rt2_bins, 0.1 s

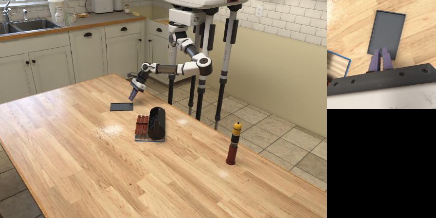R 649 13 61, 51 -10 -85, -20 -98 0, 7. Base. Camera 1571 1298 891, -60 -63 -50, -74 67 4

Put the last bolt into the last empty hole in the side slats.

0 128 127 128 128 123 142 231 128 128 128
